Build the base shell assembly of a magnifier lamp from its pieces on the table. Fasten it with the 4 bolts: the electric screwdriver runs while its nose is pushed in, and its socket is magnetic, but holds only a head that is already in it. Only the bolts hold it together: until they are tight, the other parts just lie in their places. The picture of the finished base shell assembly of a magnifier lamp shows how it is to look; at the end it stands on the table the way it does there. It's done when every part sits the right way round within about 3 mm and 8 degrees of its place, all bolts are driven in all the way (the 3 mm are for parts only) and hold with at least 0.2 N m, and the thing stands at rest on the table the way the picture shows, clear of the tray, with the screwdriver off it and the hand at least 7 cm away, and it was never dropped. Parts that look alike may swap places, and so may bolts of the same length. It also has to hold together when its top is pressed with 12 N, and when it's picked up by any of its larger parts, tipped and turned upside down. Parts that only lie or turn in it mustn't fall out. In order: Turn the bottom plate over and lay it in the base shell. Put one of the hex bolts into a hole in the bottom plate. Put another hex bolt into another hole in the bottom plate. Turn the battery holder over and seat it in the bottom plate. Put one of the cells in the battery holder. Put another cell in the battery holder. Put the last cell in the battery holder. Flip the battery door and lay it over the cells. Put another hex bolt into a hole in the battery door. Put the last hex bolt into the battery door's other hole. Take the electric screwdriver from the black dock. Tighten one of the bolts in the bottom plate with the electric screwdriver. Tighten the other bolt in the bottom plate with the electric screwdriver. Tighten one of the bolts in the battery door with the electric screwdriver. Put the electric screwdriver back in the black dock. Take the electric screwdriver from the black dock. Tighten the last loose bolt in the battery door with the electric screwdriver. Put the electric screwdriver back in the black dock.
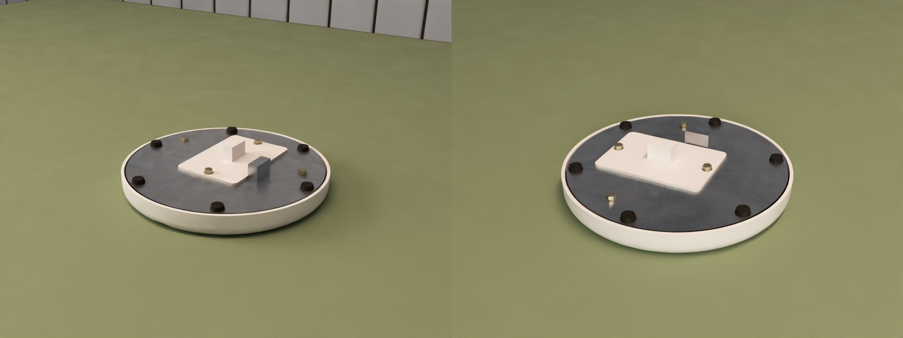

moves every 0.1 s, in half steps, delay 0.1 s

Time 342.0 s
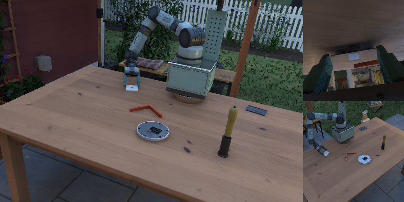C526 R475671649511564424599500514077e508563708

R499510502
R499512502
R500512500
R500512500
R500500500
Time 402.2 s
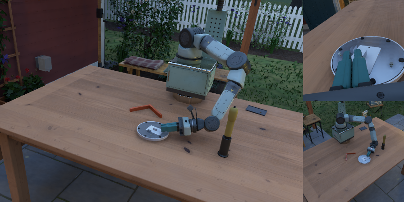C526 R519664514402518502502500600006e609593558

R500506500
R500506500
R498506499
R500506500
R500506500
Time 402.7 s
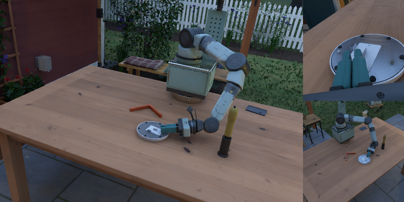C526 R519666514402518502502500600006e608594557

R500508500
hold
hold
R500500500
hold
hold
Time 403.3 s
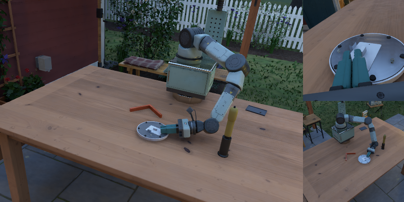C526 R519666514402518502502500600006e608594557

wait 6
R500500503
hold
R500502500
R500502500
hold
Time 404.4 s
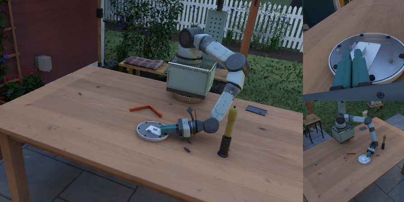C526 R519666514402518502502500600006e608594557

R500502500
hold
hold
hold
hold
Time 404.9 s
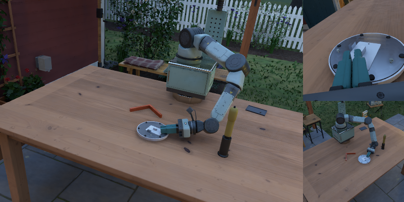C526 R519666514402518502502500600006e608595557

R500502500500500500514
R500502500500500500506
hold
hold
hold
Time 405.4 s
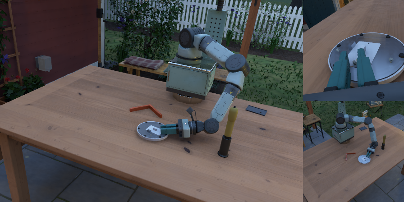C526 R519667514402518502502500600012e608595557

hold
hold
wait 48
R503494500
R510484500
R518464503
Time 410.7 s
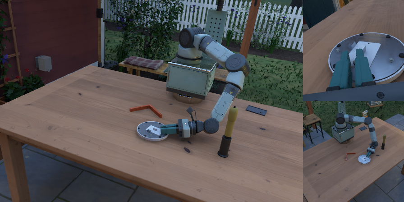C526 R520666514402518502502500600012e609594558

R522440507502498497500
R536426515505498491500
R558426530508498483500
R577442541510498477500
R590456547512498474500
